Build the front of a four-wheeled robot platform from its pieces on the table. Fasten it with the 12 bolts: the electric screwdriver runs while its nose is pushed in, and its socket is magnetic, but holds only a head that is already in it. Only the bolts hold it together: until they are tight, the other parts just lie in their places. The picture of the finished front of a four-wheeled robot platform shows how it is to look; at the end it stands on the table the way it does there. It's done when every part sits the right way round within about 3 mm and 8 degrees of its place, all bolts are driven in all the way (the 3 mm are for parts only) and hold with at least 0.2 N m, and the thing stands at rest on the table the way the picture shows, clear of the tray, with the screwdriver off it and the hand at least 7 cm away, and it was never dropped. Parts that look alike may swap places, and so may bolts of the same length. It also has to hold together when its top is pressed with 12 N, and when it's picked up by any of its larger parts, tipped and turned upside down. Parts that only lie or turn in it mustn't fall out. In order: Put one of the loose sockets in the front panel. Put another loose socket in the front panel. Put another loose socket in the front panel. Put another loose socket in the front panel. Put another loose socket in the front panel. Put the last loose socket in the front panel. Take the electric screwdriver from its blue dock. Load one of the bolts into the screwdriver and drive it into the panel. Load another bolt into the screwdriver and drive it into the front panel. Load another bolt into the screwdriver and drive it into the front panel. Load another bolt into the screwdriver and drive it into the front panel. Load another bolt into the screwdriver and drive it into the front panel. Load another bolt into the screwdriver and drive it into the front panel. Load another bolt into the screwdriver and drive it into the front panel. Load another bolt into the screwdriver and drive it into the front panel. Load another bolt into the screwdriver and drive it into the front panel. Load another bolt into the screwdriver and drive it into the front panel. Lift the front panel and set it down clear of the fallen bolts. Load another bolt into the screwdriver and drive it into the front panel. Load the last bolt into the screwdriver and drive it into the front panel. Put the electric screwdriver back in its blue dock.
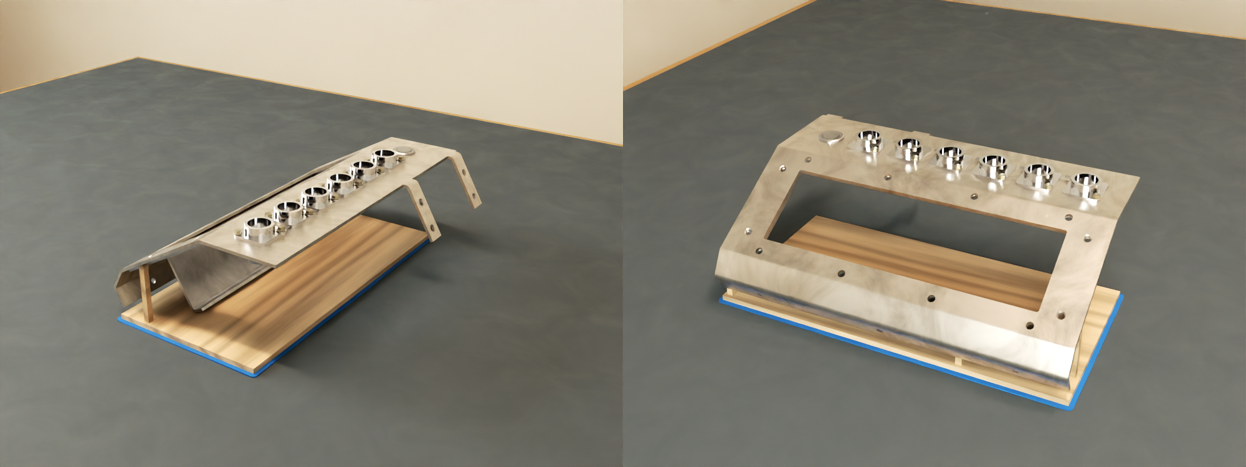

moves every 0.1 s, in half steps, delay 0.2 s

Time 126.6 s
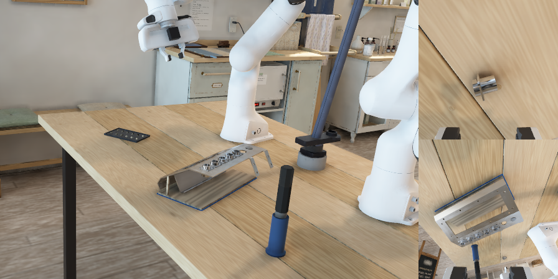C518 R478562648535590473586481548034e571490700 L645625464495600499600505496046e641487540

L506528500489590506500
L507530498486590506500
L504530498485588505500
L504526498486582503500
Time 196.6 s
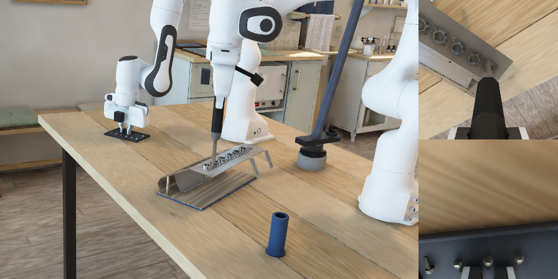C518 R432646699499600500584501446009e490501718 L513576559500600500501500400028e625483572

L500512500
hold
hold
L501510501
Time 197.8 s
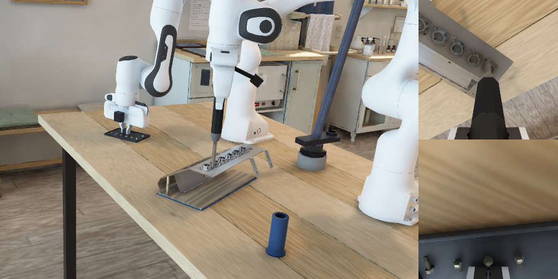C518 R432646699499600500584501446002e490501718 L513577559500600500502500400028e625483571

hold
hold
hold
L501512501
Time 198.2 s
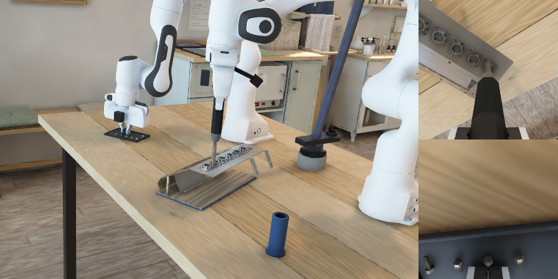C518 R432646699499600500584501446002e490501718 L513577559500600500502500400028e625483571

hold
hold
hold
hold
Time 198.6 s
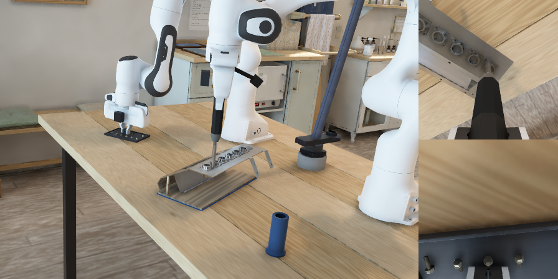C518 R432646699499600500584501446002e490501718 L513577559500600500502500400028e625483571

hold
L500512500
hold
L501514499
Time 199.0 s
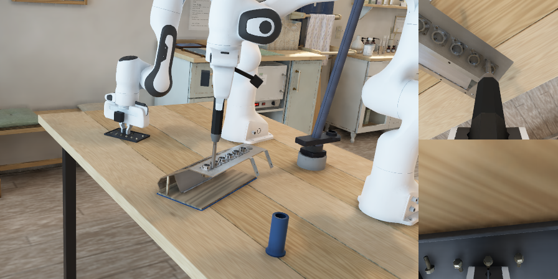C518 R432646699499600500584501446002e490501718 L513577559500600500502500400028e625483571

L501512501
hold
hold
hold
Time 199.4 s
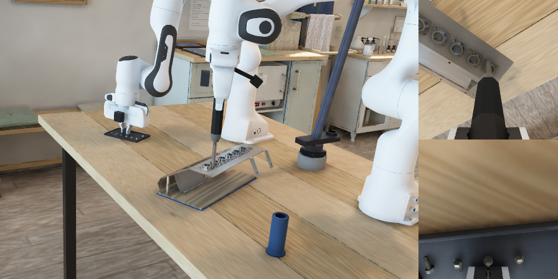C518 R432646699499600500584501446002e490501718 L513577559500600500502500400029e624483571

hold
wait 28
L501510499
R500490500 L500502500
R500476500 L501490501
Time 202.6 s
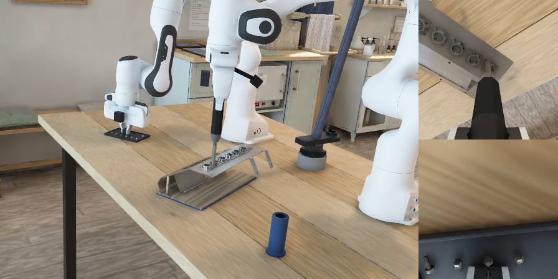C518 R432646699499600500584501446002e490501718 L513577559500600500502500400029e625483571

R505454491496508496500 L501474501
R516438480491516489500 L499458504
R534438458485534478500 L491450527
R554452436480552463500 L484458559
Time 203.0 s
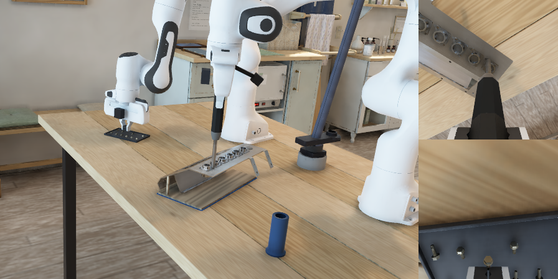C518 R432641699500600499583499445002e494498720 L513575560500600500502500400029e626483572

R566460422477562451500 L479466582
R566458419478562447500 L478470589
R569460419482560443500 L477472590
R569460419488558440500 L475474589
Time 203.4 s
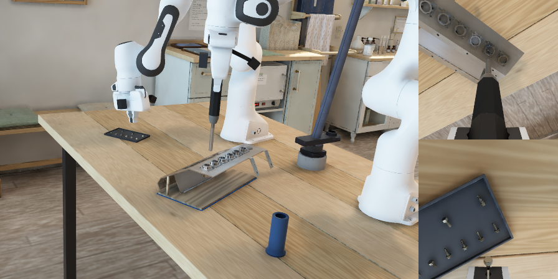C518 R442630687520596482557474422002e504491720 L510566570499600500502500400029e627483574

R568460421492554435500 L477472590
R568460421494550432500 L477474593
R569460425498546428500 L476472594
R569456428500542426500e481510509 L473474592
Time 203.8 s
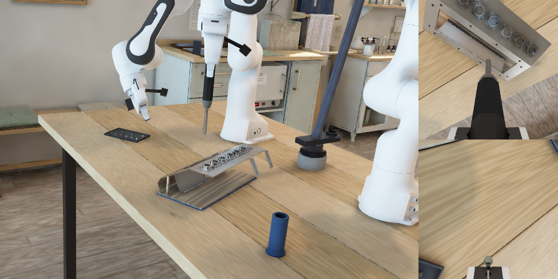C518 R457622670545580460503453412002e507490718 L505560589500600500502500400029e622484573

R569456428503538423500 L474474590
R571458429505532421500 L477474590
R571460429507524425500 L477474590
R568464432506518435500 L477476590
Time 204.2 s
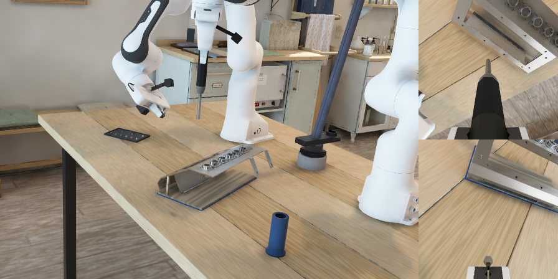C518 R473612653565547441448471420002e503492719 L499554611500600500502500400029e610488570

R565474438502510456500 L478480586
R560482444502504477500 L479486579e444532505
R546490456500502492500 L485500552
R531494472 L494514521
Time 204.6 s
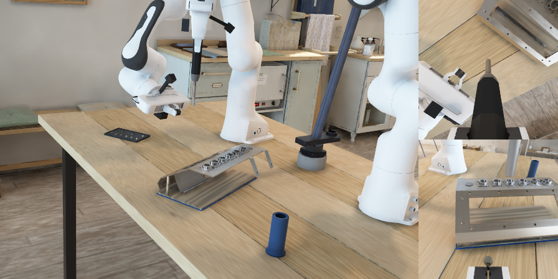C518 R486606641572524435433497425002e500494717 L495550627500600500502500400029e601492571

R515498487 L499514504
hold
hold
hold
